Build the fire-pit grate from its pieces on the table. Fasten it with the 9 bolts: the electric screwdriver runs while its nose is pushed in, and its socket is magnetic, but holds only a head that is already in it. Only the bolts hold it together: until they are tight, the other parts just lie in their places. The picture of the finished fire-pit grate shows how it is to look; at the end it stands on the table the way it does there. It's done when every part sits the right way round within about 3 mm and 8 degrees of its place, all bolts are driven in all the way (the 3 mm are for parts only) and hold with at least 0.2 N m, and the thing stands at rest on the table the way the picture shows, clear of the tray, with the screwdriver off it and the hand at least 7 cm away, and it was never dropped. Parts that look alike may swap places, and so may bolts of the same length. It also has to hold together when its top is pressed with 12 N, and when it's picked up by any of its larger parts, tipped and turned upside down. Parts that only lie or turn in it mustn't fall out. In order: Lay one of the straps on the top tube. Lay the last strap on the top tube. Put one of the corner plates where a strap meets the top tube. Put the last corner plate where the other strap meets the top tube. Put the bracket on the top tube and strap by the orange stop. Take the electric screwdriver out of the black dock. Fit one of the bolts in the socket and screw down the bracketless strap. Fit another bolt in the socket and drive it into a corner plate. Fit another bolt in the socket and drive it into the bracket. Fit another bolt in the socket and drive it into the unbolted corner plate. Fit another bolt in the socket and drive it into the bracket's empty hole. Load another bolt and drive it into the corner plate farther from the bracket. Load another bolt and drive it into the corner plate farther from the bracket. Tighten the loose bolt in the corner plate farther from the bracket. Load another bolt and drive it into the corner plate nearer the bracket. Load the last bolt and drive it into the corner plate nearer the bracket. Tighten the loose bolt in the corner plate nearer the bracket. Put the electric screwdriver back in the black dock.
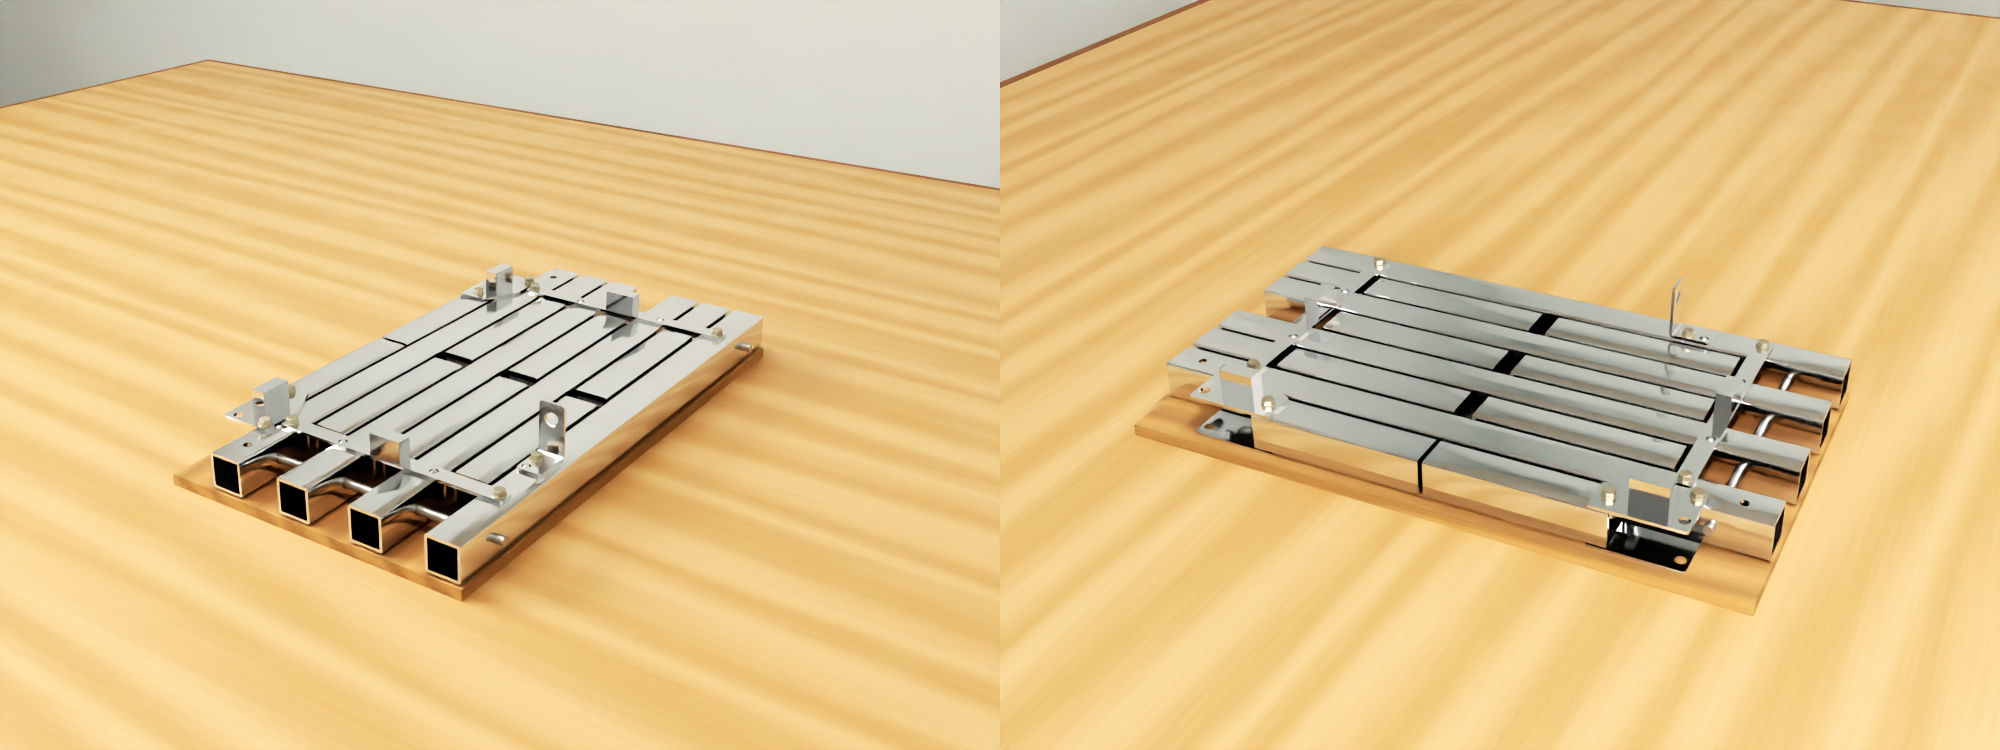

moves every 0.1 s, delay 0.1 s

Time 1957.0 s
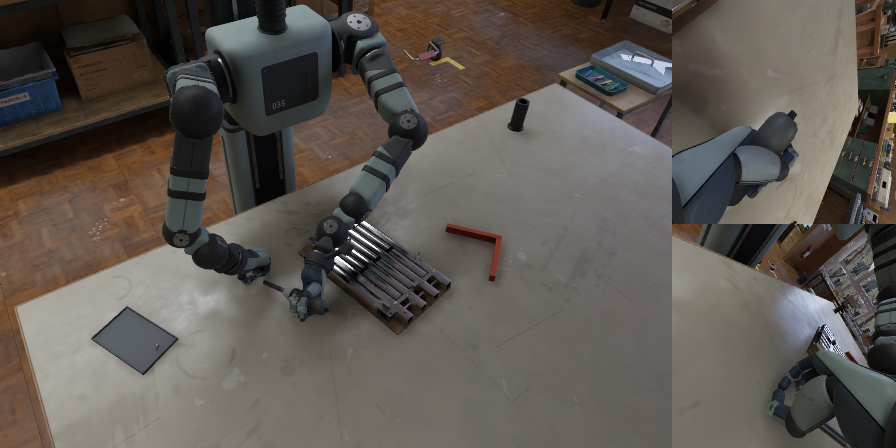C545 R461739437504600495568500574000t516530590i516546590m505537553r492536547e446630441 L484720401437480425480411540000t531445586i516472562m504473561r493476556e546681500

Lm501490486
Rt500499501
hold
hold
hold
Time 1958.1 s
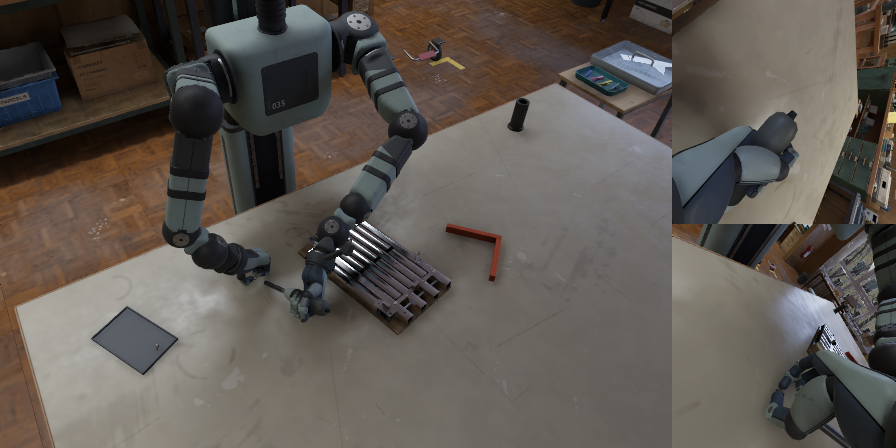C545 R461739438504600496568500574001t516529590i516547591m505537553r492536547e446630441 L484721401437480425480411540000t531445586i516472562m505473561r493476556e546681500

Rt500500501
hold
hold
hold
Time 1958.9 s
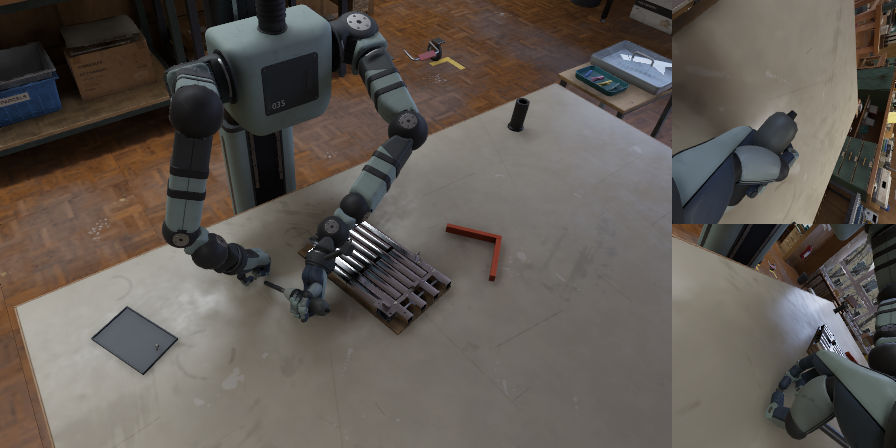C545 R461739437504600495568500574000t516529591i516547591m505537553r492536547e446630441 L484721401437480425480411540000t531445585i516472562m504473561r493476556e546681500

hold
hold
Lm499490486
hold
hold
Lm500490486
Rt501500500
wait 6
Lm501490486
hold
hold
hold
Lr500488489
hold
Rt500500501 Lm500490486
hold
Lr499488489
hold
hold
Rt500499500
Lr498488489
hold
hold
hold
hold
hold
Lt497493496
hold
Li502492482
Rt500500501 Lm499490486
hold
hold
Lm500490486
hold
hold
hold
hold
Lt498494496
hold
hold
Lm501490486
hold
hold
hold
hold
Rt498501500i499501501m500499505r500498504
Rt499504500i500497501m500499509r500498508 Lm500490486
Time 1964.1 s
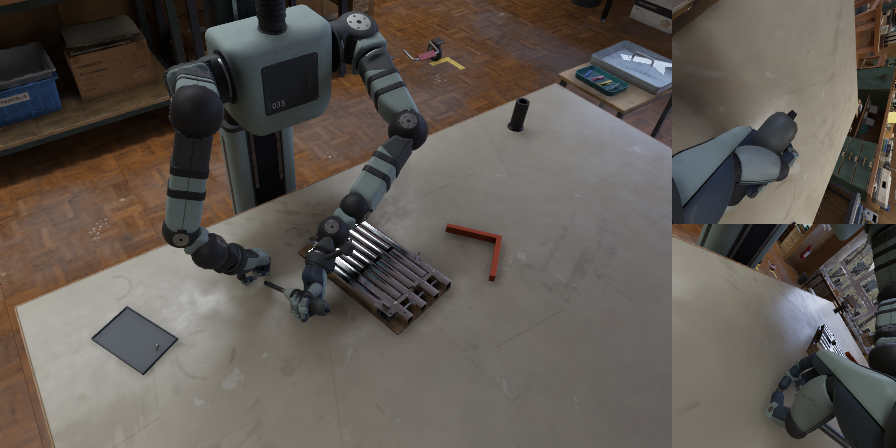C545 R461739437504600496568500574000t516530591i516547591m505537554r492536548e446630441 L484721401437480425480411540000t531445585i516472562m505473561r493476556e546681500

R500500501t499505500
Rt500505500i501496501
Rt500500499i500498500
Rt500501498i500498499
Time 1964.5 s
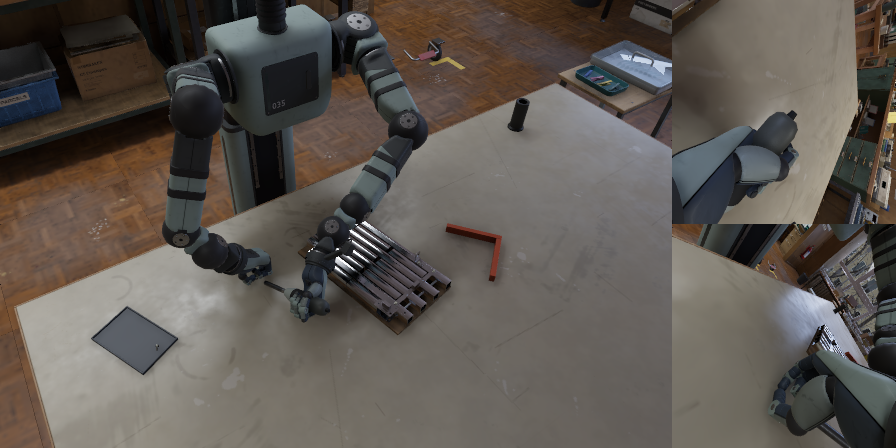C545 R461739438504600496567500574000t515533591i516545592m505536562r492534555e446630441 L484720401437480425480411540000t531445585i516472562m505473561r493476556e546681500

R499501501t500503498i500497498m500500497r500500497
R500500501 Lr499489488
R500499501
Ri501497498m500500497r500500498
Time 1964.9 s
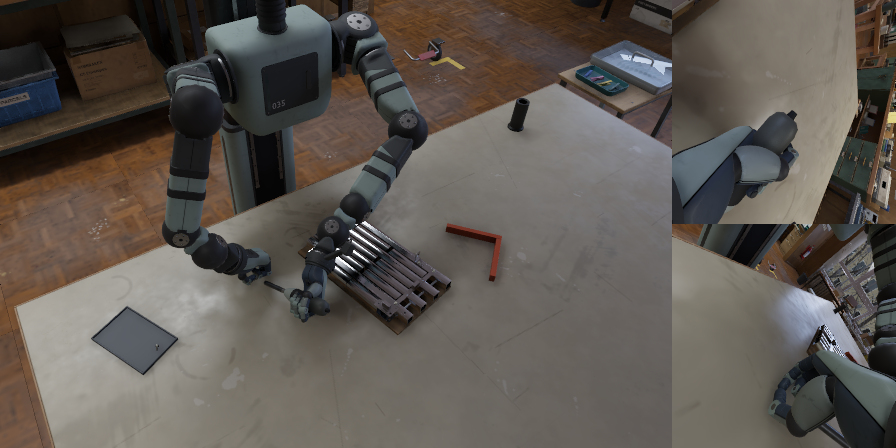C545 R461739438504600496568500574000t515533590i516544591m506536560r492534553e446630441 L484721401437480425480411540000t531445585i516472562m505473561r493476556e546681500

Rr500500498
R500499501m500500497r500500498
Rm500500497r500500498
Ri500496498r500500498
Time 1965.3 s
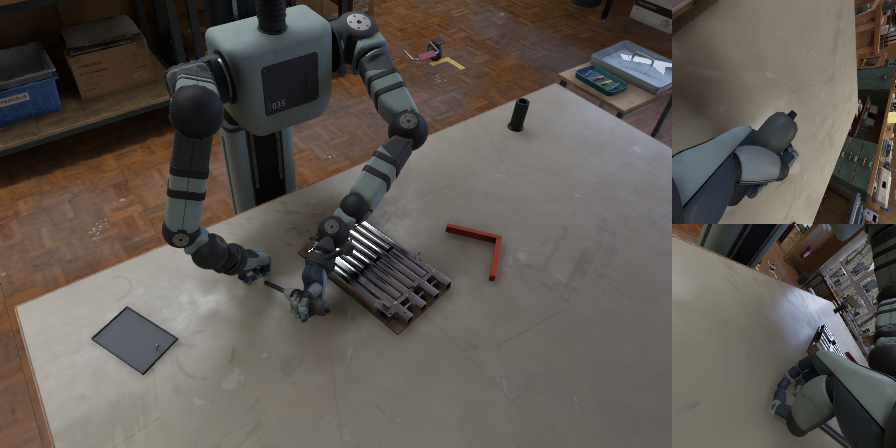C545 R461739437504600496568500574000t515534590i516544591m506536556r492534550e446630441 L484721401437480425480411540000t531445585i516472562m505473561r493476556e546681500

Rm500500498r500501498
Rm500501498
Rr500501499 Lr500488489
Rr500501499
Lm499490486
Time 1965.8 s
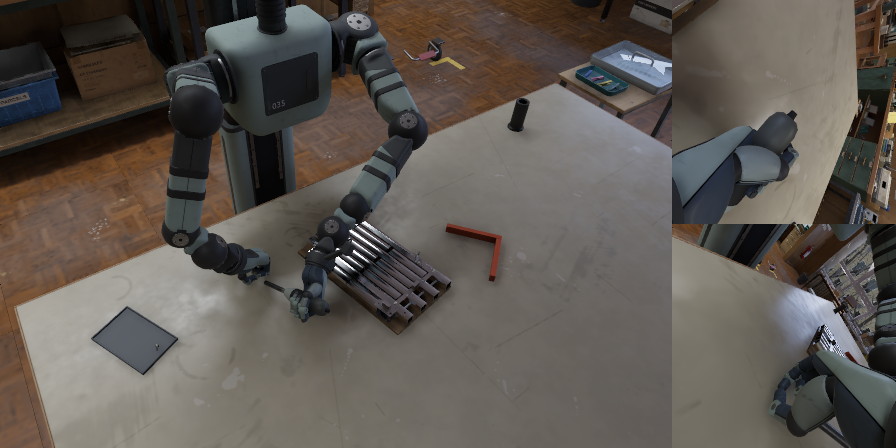C545 R461739437504600496568500574000t515533590i516544591m506537553r492536548e446630441 L484721401437480425480411540000t531445585i516472562m504473561r493476556e546681500

hold
Lr499488489
hold
hold
Lm500490486
hold
Lr498488489
hold
hold
Lm501490486
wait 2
Ri501496497
hold
Rt501503499
Li501491483
